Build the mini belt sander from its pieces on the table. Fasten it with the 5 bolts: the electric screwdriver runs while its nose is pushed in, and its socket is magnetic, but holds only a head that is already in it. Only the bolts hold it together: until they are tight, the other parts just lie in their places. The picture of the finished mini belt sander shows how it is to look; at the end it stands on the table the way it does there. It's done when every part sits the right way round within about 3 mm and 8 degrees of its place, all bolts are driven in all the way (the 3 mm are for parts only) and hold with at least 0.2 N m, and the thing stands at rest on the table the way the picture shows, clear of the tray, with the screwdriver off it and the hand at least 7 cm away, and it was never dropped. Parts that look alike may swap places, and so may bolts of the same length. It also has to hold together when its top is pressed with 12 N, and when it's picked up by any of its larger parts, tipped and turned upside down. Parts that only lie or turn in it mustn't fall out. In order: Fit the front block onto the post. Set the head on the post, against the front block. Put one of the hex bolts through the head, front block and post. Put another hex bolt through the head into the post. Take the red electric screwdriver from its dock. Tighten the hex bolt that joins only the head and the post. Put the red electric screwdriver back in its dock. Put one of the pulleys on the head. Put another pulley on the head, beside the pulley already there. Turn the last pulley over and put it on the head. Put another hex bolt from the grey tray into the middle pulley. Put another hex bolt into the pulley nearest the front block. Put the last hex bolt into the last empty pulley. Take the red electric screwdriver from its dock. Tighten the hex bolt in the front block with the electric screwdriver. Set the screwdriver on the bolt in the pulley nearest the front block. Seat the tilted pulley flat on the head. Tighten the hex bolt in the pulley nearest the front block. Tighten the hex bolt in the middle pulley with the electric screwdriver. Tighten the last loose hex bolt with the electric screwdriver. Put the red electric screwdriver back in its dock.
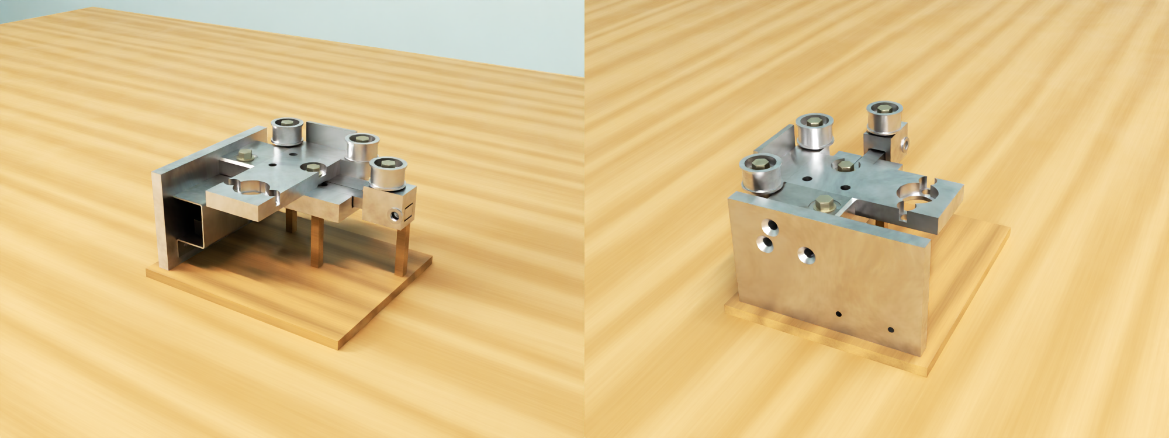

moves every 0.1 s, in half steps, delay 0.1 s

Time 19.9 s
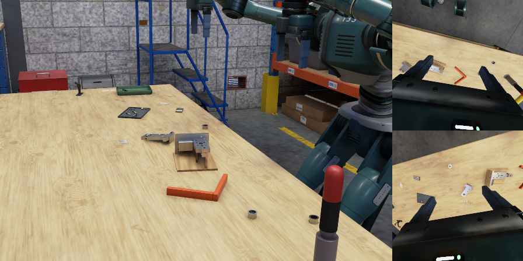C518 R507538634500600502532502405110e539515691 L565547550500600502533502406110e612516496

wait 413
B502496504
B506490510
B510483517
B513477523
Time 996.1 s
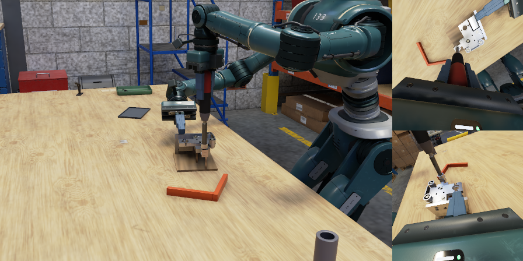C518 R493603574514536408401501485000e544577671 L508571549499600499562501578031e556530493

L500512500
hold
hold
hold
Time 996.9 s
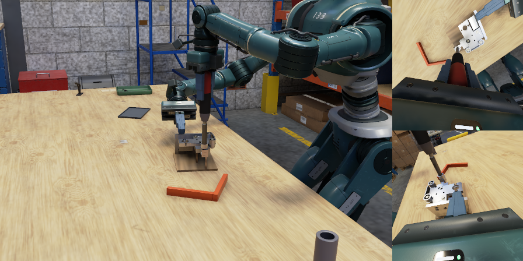C518 R492603574514536408401501485000e544577671 L508572549498600499562501578031e556534493

L500512500
hold
L500512500
hold
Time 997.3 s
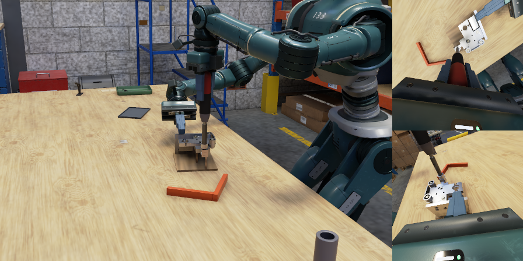C518 R493603574514536408401501485000e544577671 L508572549498600500562501578031e556534493

L500512500
hold
L500512500
hold
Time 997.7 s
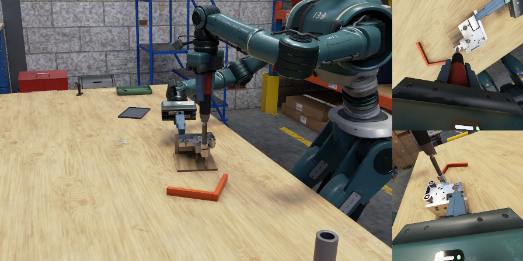C518 R493603574514536408401501485000e544577671 L508572549498600500562501578031e556534493

L500512500
hold
L500514500
hold
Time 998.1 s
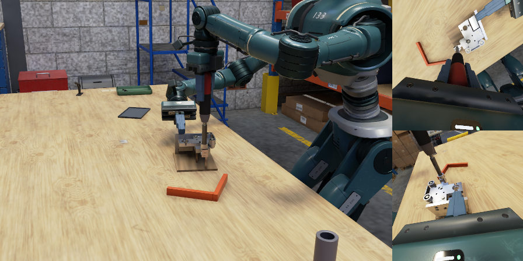C518 R493603574514536408401501485000e544577671 L508572549498600499561501579031e556534493

hold
hold
L499512498
L499506498
L499498496
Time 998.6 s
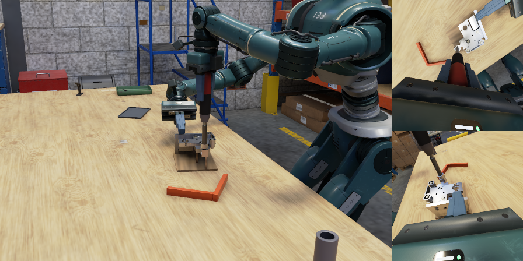C518 R493603574514536408401501486000e544577671 L508572549498600500562501578031e556534493

L499494496
L499494496
L499494496
L499492496
